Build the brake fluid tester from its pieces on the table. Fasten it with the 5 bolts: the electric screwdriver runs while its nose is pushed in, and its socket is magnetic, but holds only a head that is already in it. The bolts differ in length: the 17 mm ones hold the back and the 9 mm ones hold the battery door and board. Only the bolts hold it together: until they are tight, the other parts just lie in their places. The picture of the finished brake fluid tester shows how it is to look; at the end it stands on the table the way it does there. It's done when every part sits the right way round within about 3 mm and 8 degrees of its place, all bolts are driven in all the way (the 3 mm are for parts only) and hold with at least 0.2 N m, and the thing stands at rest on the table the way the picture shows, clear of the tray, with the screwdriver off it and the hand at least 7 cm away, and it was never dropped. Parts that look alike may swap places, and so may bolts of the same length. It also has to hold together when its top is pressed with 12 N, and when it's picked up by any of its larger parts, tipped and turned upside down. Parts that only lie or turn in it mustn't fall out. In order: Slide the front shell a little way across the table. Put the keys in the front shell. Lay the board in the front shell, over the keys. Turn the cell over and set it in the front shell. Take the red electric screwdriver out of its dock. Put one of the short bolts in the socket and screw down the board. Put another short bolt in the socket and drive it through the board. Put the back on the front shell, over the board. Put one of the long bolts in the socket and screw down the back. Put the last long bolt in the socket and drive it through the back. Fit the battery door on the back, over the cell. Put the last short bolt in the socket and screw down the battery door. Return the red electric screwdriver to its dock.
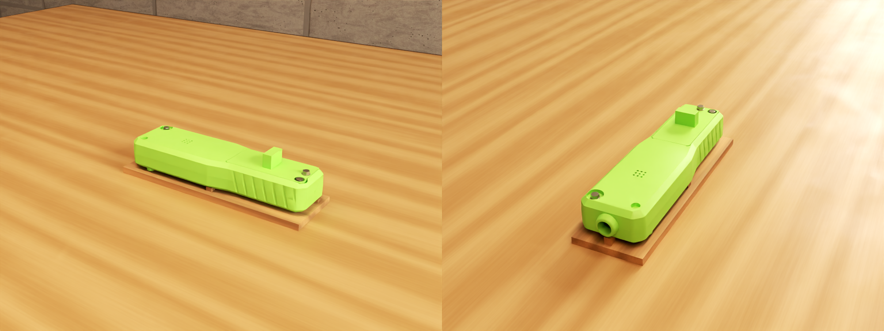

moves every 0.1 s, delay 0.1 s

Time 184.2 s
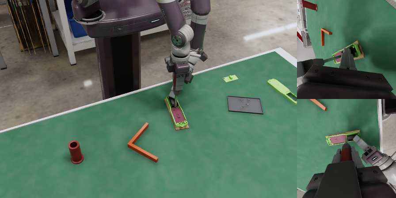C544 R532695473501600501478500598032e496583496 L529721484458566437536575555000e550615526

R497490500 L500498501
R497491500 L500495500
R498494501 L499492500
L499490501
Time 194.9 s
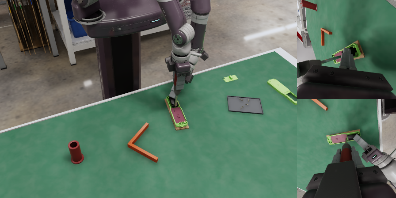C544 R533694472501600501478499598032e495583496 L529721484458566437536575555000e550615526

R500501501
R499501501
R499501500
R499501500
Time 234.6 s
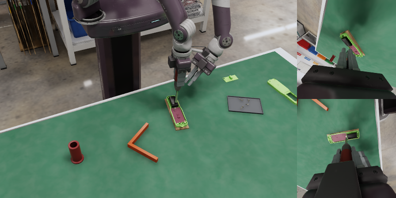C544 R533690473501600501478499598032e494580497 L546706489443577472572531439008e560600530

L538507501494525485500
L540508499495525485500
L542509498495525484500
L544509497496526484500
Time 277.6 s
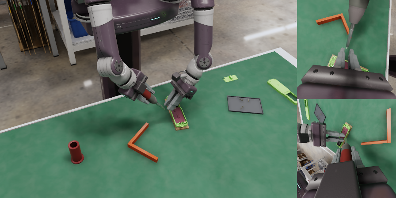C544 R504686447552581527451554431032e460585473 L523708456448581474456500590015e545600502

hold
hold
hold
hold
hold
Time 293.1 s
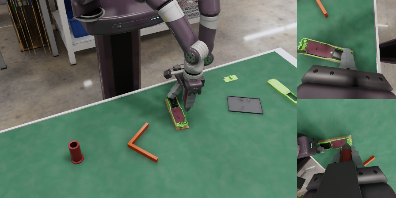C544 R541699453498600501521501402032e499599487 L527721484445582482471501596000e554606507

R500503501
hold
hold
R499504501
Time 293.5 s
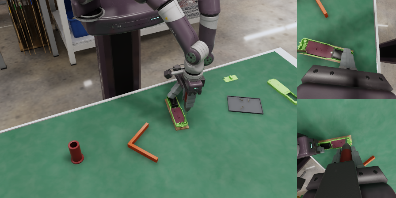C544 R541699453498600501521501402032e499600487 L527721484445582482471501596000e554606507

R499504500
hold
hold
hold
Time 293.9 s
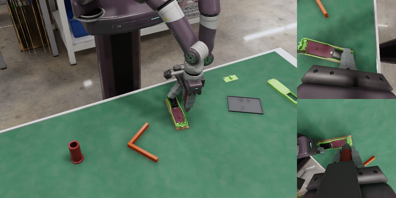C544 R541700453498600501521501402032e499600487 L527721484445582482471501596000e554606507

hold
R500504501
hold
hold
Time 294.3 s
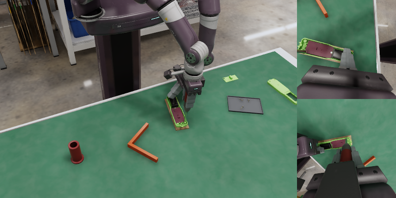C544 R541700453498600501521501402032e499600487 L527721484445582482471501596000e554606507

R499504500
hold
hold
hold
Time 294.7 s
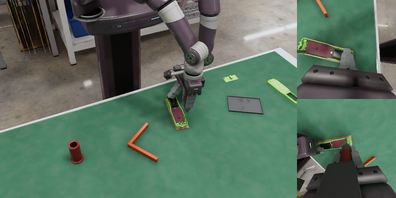C544 R541700453498600501521501402032e499600486 L527721484445582482471501596000e554606507

hold
hold
hold
hold
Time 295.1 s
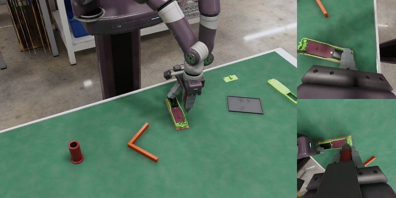C544 R541700453498600501521501402032e499600486 L527721484445582482471501596000e554606507

hold
hold
hold
hold
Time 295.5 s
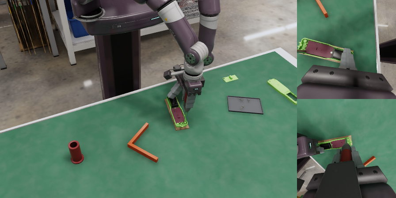C544 R541700453498600501521501402032e499600487 L527721484445582482471501596000e554606507

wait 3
R499502500
R499501500
R499499501
R499496501
R499492500
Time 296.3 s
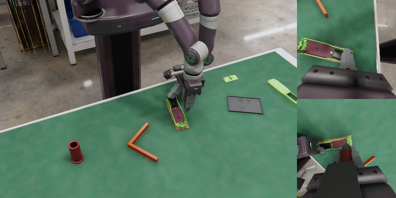C544 R541699453498600501521501402032e499599487 L527721484445582482471501596000e554606507

R500487499
R500481500 L499502502
R499479501 L499501502
R500481501 L499497502
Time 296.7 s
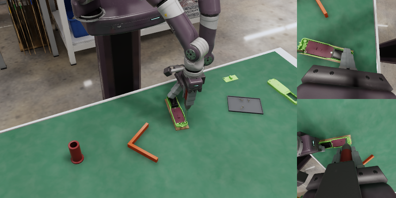C544 R541695453499600501521501402032e498596487 L527721484445581483471500596000e554606507

R500486501 L499493502
R499492501 L499487501
L499483501
L499484501500501500500
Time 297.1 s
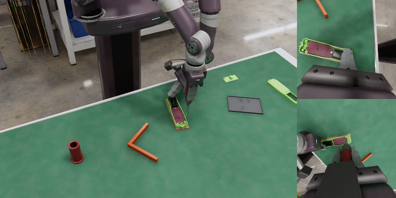C544 R541689453498600501521501402032e497592488 L527718484445582483470500596000e553603508

L499487500
L499492500
L499497501
hold
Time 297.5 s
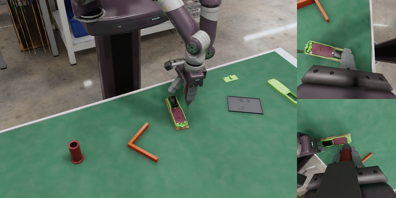C544 R541689453498600501521501402032e497592488 L527713484445582483471501596000e553598509

hold
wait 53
B500501500
B500508500
B500522500
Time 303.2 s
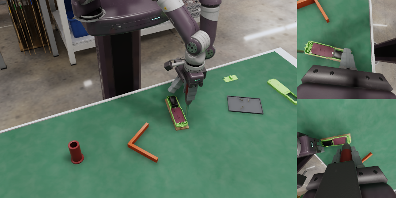C544 R541690453498600501521501402032e497592488 L527713484445582483471500596000e553598509

B500537500
B500549500
B500556500
B500558500
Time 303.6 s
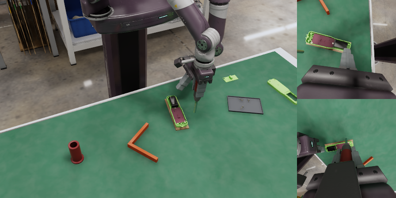C544 R553690458499600501521501402032e509592494 L539713490445582483471500596000e566598515

B500554501
B500544501
B500531500
B500516500
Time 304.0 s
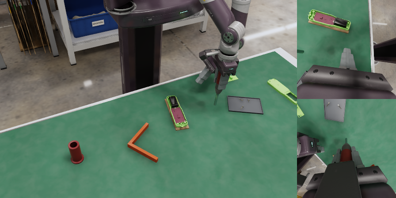C544 R574690469498600500521501402032e529592504 L560713500445581483471500596000e585598525

hold
hold
hold
hold
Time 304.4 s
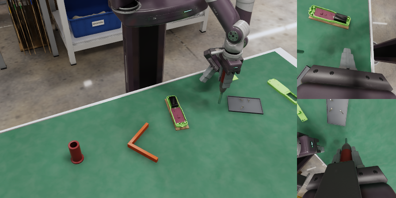C544 R577690470499600501521501402032e533592506 L563713501445582483471500596000e589598526

hold
hold
hold
hold
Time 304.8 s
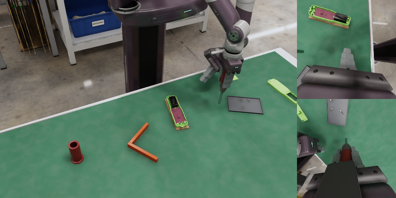C544 R577690470498600501521501402032e533592506 L563713502445582483471500596000e589598527

hold
hold
hold
hold
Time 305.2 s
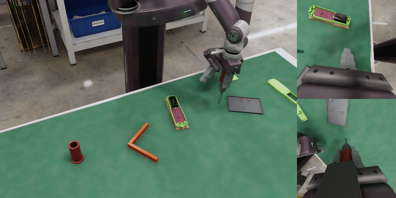C544 R577690470498600501521501402032e533592506 L563713502445582483471500596000e589598526

hold
L500499501500499500500
L501497502501498500500
L504495503503495501540
L509493504506491501540
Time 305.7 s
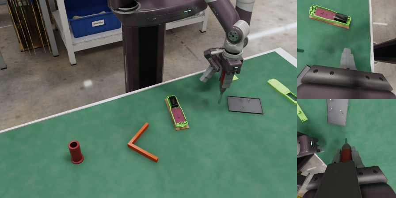C544 R577690470498600501521501402032e533592506 L563713502445582483470500595000e589598527

L516492504509488501540
L523491504511484500540
L530492503513481500540
L536493502514479499500
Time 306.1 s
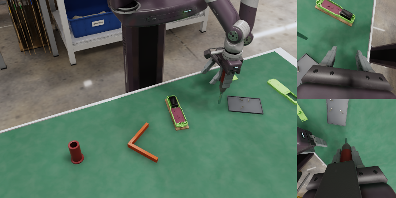C544 R577690470499600501521501402032e533592506 L570710503447583483454488588076e593594528

L541496501514478498500
L543499501514478497500
L546501501514478496500
L547502501514478495500
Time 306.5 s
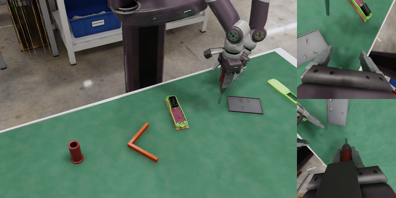C544 R577690470499600501521501402032e533592506 L587708503453587485429474565086e602592531

L548502501513478494500
L547503500511479494500
L547503500510479493500
L548503499510479492500
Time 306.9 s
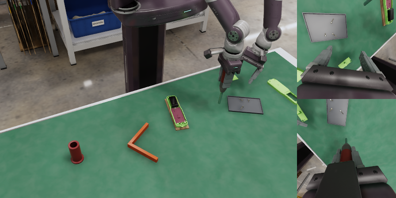C544 R577690470498600501521501402032e533592506 L607709503464592488411469534086e609593534

L549503499510479492500
L551503499509480491500
L551503500508480491500
L550503500507479491500
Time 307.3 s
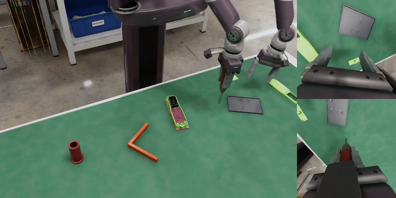C544 R577690470498600501521501402032e533592506 L628711503476597492403476502086e615597535

L549504499506480490500
L549504497505481490500
L545504496505482491500
L538502497504484492500
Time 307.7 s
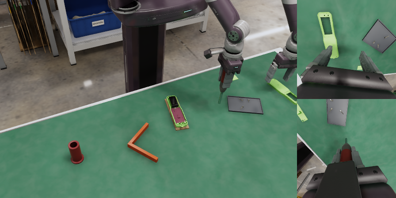C544 R577690470498600501521501402032e533592506 L649713502490599496405489472086e620604537

L529501497503488493500
L519500497502492495500
L510500498501496496500
L504500499
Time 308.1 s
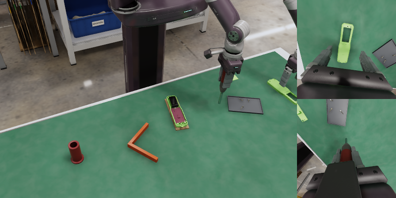C544 R577690470498600501521501402032e533592506 L663714501498600500411498454086e622613537

hold
hold
hold
hold
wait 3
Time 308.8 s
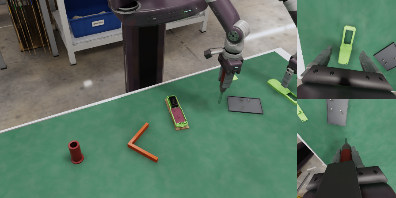C544 R577690470498600501521501402032e533592506 L664714500500600500411500453086e622614537

hold
L499498500500499500500
hold
hold
L498499501
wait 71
L498499502500500500481
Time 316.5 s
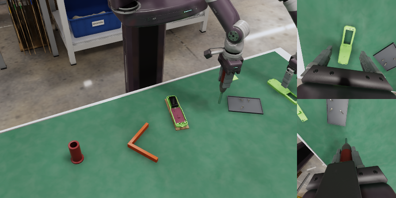C544 R577690470498600501521501402032e533592506 L664714500500600500412500453086e622614537

L497503504
L496508506
L494514510
L493518512
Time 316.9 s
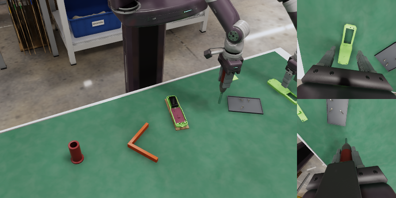C544 R577690470498600501521501402032e533592506 L663717502500600500412500453067e623614537

L492520514
L492519512500501500500
L494516509
L496512505
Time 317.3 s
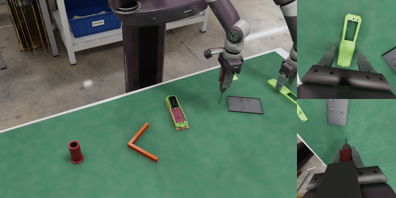C544 R577690470498600501521501402032e533592506 L660726507500600500412500453067e623617538

L498508502
L498507501
L498505501
hold
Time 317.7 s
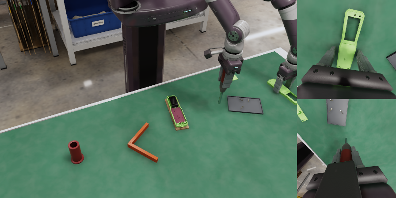C544 R577690470498600501521501402032e533592506 L660730508500600501411500453067e624621538

L499500500
hold
hold
hold
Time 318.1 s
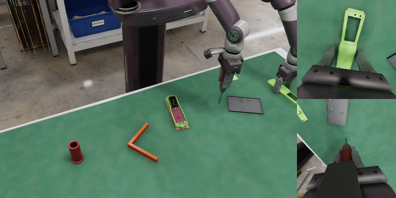C544 R577690470498600501521501402032e533592506 L660730508500600500411500453067e624622538

hold
hold
L498498501
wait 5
L499499501500500500478
hold
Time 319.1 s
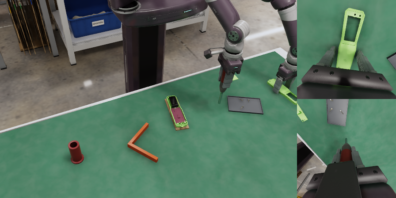C544 R577690470498600501521501402032e533592506 L660730508500600500411500453067e624622538

L499498500
L499498500
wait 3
L498496501
L498492501
